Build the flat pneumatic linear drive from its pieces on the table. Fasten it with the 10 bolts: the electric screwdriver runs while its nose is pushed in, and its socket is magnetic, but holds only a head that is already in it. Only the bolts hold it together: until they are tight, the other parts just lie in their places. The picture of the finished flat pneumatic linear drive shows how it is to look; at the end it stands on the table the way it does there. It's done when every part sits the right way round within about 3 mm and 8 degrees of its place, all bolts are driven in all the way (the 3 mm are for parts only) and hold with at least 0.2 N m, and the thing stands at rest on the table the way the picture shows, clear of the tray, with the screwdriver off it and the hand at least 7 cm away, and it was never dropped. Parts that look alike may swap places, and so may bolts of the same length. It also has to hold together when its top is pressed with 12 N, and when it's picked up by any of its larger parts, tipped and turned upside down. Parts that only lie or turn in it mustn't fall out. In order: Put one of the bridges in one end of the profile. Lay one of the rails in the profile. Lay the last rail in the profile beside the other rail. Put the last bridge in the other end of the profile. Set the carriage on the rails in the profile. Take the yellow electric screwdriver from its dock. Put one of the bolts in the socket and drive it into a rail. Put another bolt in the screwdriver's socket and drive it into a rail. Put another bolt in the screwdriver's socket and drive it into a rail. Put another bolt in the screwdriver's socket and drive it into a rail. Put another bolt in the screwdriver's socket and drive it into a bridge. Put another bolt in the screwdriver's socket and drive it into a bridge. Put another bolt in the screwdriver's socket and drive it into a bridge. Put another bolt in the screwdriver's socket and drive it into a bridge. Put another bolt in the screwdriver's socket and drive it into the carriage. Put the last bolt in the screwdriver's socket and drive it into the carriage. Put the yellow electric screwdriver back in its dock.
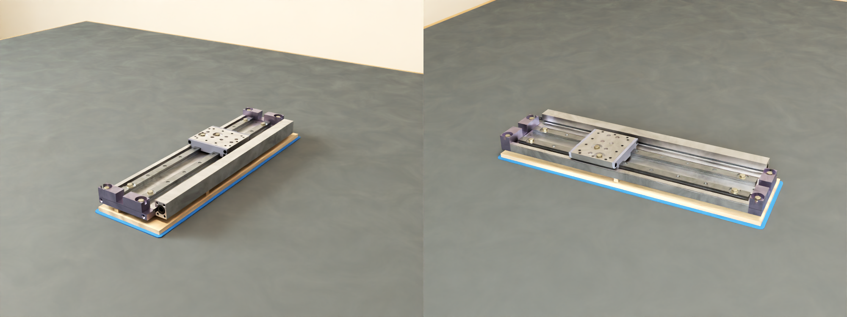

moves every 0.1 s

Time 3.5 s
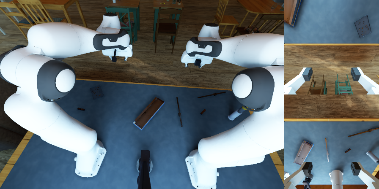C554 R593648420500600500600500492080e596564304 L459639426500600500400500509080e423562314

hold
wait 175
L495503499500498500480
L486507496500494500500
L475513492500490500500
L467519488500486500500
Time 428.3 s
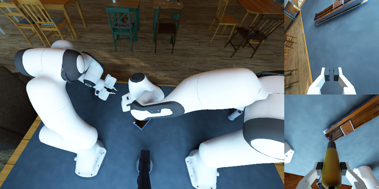C554 R496670344500600500595500530034e580561283 L445701402578563493450554432008e419572337

R501503500 L466508510520517517500
L465509510518518517500
L465509511517519516500
L465509512516520516500
R500504499 L465508512515521517500
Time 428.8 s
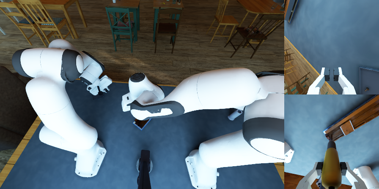C554 R496670344500600499595500530034e580561283 L426705407554584496418551475008e418572336

L466508511513522517500
L466508510512522517500
L466508510510523517500
L465508511509524518500
L465509512507524518500
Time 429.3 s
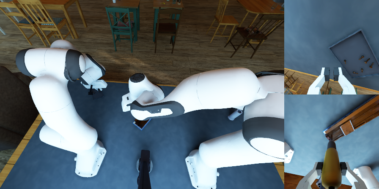C554 R496671344500600499595500530034e580561284 L406709413524597498405524522008e419574339

L466510512506524517500
R500504499 L472514510504521514500
L479519507502515511500e508514517
R500503499 L488520504501508507500
L495518501501503503500
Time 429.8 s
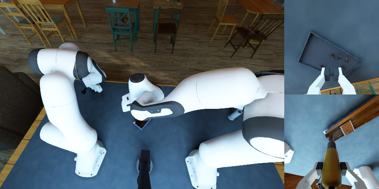C554 R496671344500600500595500530034e580561284 L393717417501600499415501552008e421580347

R500503499 L499512500
L501506500
hold
hold
R500503499
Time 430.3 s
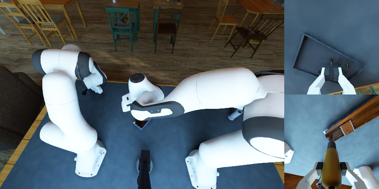C554 R496671344500600500595500530034e580561284 L393720417501600500415501553008e421582349

hold
R501503499
R501504499
hold
hold
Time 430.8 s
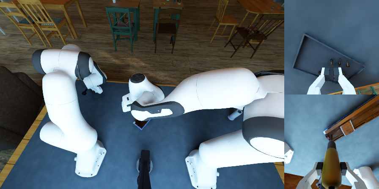C554 R496671344500600500595500530034e580561284 L393720417501600500415500553008e421582349

hold
R500504499
hold
hold
hold
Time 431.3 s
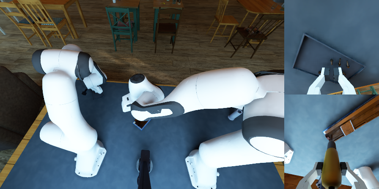C554 R496671344500600500595500530034e580561284 L393720417501600500415500553008e421582349

hold
hold
hold
hold
hold
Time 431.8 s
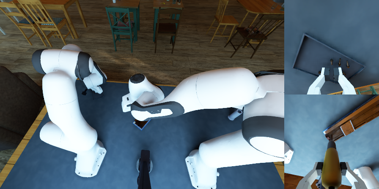C554 R496671344500600500595500530034e580561284 L393720417501600500415500553008e421582349

hold
hold
hold
hold
hold
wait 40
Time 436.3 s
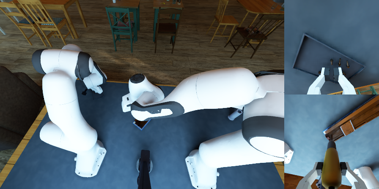C554 R496671344500600500595500530034e580561284 L393720417501600500415500553008e421582349

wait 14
R500503499
R500500499 L500503500
R500496499 L499507500
R500491499 L499507499
R500484500 L500504499
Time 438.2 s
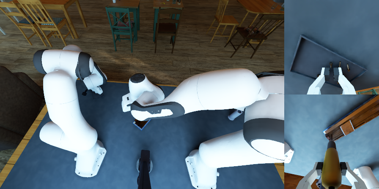C554 R496670344500600500595500530034e580561282 L392722417501600500415501552008e420583350

R499475502 L501502500
R499470506 L501503500
R498469520
R497471536 L500501500
R497474547 L499501500
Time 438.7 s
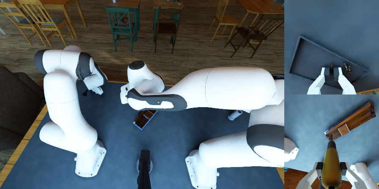C554 R495656352500600499595500530034e581561281 L393723417501600500415500553008e420584351

R496475549 L499502500500500500492
R496476549
R497477548 L500501500
R498479549501500501500
R497481550
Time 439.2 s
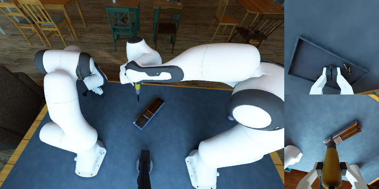C554 R493643378500600499595500530034e580564300 L392724417501600500415500553002e420584351

R492486542
R487491532
R482495518
R483498508
R489499502
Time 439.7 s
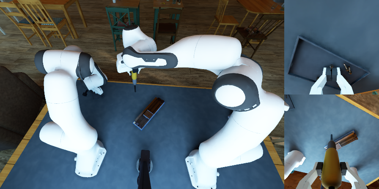C554 R486639393500600499595500530034e577571315 L393724417501600500415500553002e420584351

hold
hold
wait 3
L500500500
L500492500
L502482499
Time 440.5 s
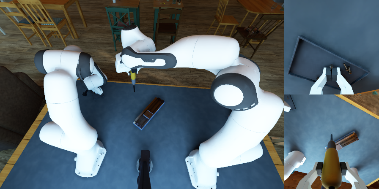C555 R486639393499600500595501530034e577571315 L392723416501600500415501553002e420583351

L507474499500496498500
L515474498499492494500
L522479494497485489500
L528485490495478485500
L533490488493475482500
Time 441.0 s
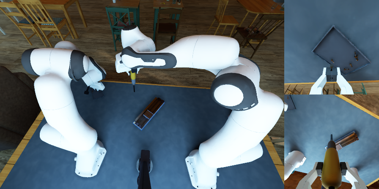C554 R485639393499600500595501530034e577571315 L402711414515599499406515532002e420575341

L536492489492475482500
L538492490490475482500
L538491490489475482500
L538491490487476482500
L539492489485478482500
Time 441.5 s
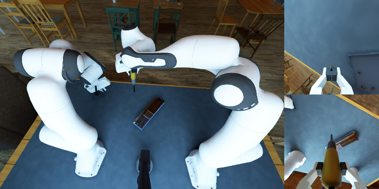C554 R485639393499600500595501530034e577571315 L422707409547588496413546482002e418572337

L539492489484479482500
L538492490483479482500
L538492489481480483500
L538491488479482483500
L538491488478483483500
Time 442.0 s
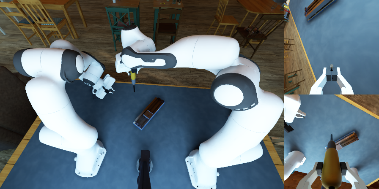C554 R485639393499600500595501530034e577571315 L442702403574567494445554436002e418572337

L538492488477484482500
L538492489477486482500
L538492490476488483500
L537492490474489483500
L536493490474490483500e506510513
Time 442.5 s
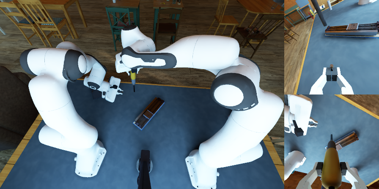C554 R485639393499600500595501530034e577571315 L463697397592538492480530407002e419575341

L534494490475492484500
L534495491477495485500
L531497493484497490500
L529499494
L525499495
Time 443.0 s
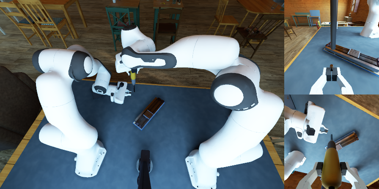C554 R486639393499600500595501530034e577571315 L480695393599515492492500400002e423579346

L521499496
L512499498
L504500499
hold
hold
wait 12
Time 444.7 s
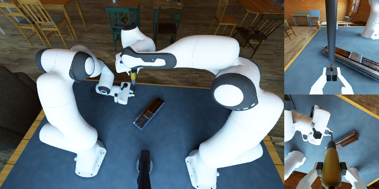C554 R486639393499600500595501530034e577571315 L486695392598515492492500400002e425579345

L500497500
L500494499
L500493500
L500494501
L500495501
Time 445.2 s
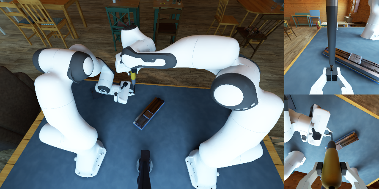C554 R486639393499600500595501530034e577571315 L486692392598516492492500400002e425577343

L500496500
L501497500
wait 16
L500499500
hold
L500498500
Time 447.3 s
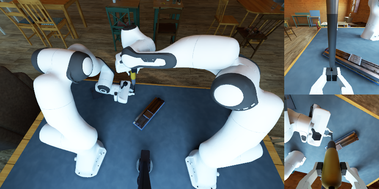C554 R485639393499600500595501530034e577571315 L486691392598516492492500400002e425576342

L499499499
L499499499
L499499499
L500498499
L501499499
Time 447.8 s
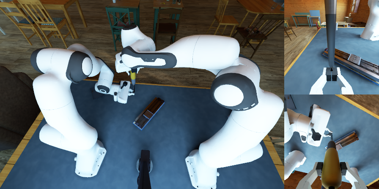C554 R485638393499600499595501530034e577571315 L486691392598516492492500400002e424576342

L501499500
L501499501
L500499501
R499501500500505500500
R499501500500513500500
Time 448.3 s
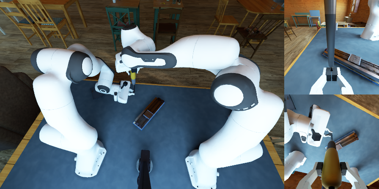C554 R485639393500600500596500528034e576571315 L486691392598516492492500400002e425576342

R499501500500517500500
R500501500500518500500
R499501500500519500500
R500501500500519500500
R500501500500519500500
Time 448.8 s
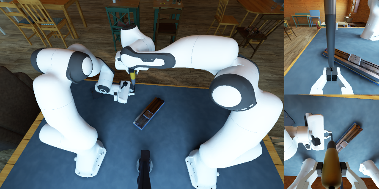C554 R485639393500600499600500493034e575571315 L486691392598516492492500400002e425576342

R500500500501518500500 L500499500
R499501500501518500500
R499501500500519500500
R499501500500519501500
R500501500501518501500
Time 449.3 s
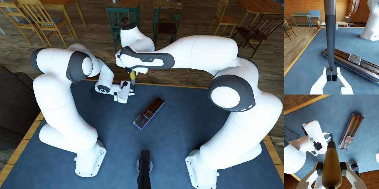C554 R485639393500600499591500458034e575571314 L486691392598516492492500400001e425576342

R500501500501518500500
R499501500500519500500
R499501500500519500500
R499500500501518500500
R499500500501511501500
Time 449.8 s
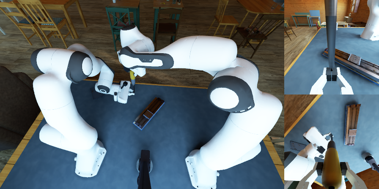C554 R485639393501600500570499429034e574571313 L486691392598516492492500400001e425576342

R500500500500501501500
R500501500500497501500
hold
hold
hold
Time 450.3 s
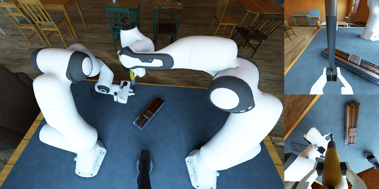C554 R485639393500600500570500429034e574571313 L486691392598516492492500400001e425576342

hold
R499500500
L500500500
R499500500500499501500 L500501500
R500500500500495501500
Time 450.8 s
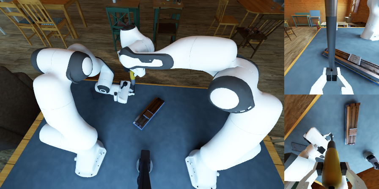C554 R485639393501600500571499429034e574571313 L486691392598515492492500400002e425576342

R500499500500491501500
R500498500500487501500
R500498500500484501500
R500499501500482500500
R500499501500483500500
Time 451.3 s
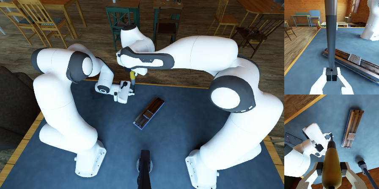C554 R485639393500600500586500450034e574571314 L486691392598515492492500400002e424576342

R501499500500491500500
hold
hold
hold
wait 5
R500499500500499500500
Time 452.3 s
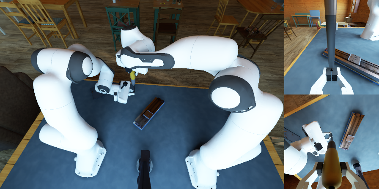C554 R485639393500600500590500457034e575571314 L486691392598515492492500400002e425576342

hold
hold
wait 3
L500502500
L500503500
L500505500
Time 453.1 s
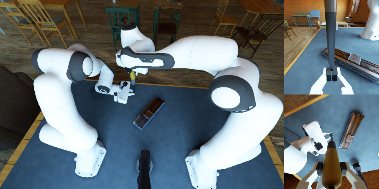C554 R485639393500600500591500458034e575571314 L486691392598516492492500400002e425577343

L500506501
L500508500
L500508499
L500506499
hold
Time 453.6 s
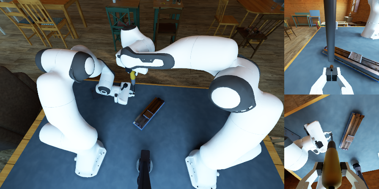C554 R485639393500600500591500458034e575571314 L486695392598515492492500400002e425579345

hold
hold
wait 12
L500497500
L499493500
L499491500
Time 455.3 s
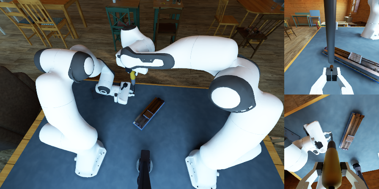C554 R485639393500600500591500458034e575571314 L486694392598515492492500400002e425578344

L499492500
L500494499
L500496500
L500497500
hold
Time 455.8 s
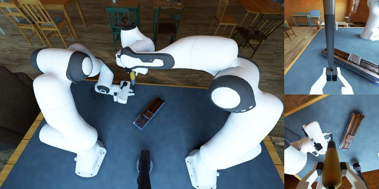C554 R485639393500600500591500458034e575571314 L486691392598515492492500400002e424576342

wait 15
L501500501
hold
hold
L499499501
hold
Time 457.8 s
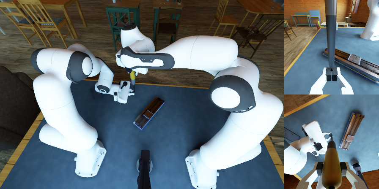C554 R485639393500600500591500458034e575571314 L486691392598515492492500400002e424576342

L500499500
L501499499
L502499499
L502499500
hold
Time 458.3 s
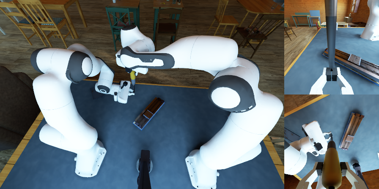C554 R485639393500600500591500458034e575571314 L486691392598516492492500400002e424576342

L499500500
R499500500500495500500
R500500501500489500500
R500500501500487500500
R501499500500487500500 L500499500
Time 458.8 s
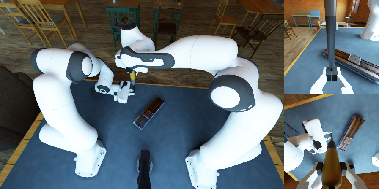C554 R485639393500600499596500472034e575571314 L486691392598516492492500400002e424576342

R500499500501486500500
R500499500501486500500
R500500501500487500500e503501504
R500500500500487500500
R500500500500487500500
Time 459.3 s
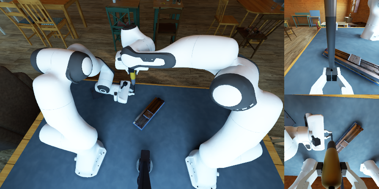C554 R485639393500600499600500498034e576571315 L486690392598516492492500400002e424576342

R500500500501486500500
R500500500500486500500
R500499501500487500500
R499499500501487500500
R500499500501487500500
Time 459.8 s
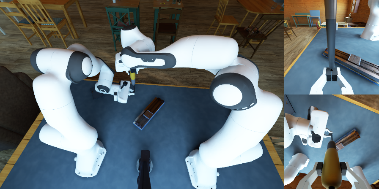C554 R485639393500600499598501521034e576572316 L486690392598516492492500400002e424576342

R500498500501487500500
R500499501501487500500
R500499501501486500500
R500499501501486500500
R499498500501487500500
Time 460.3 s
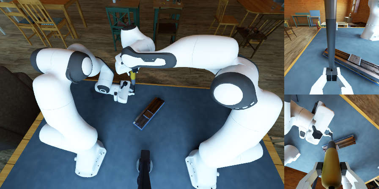C554 R485639393499600499589501546034e577572316 L486690392598515492492500400001e424576342

R499498500501487500500
R499498500501487500500
R500498501501487500500
R500498500501494500500
R500499500501502500500 L500499500
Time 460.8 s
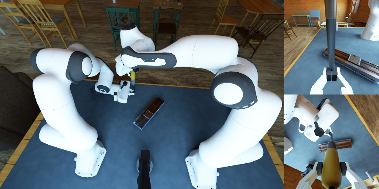C554 R485639393500600499578501563034e577572317 L486690392598515492492500400001e424576342

R500499500501504500500
hold
hold
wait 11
L500500499500500500514
L500501499500500500508
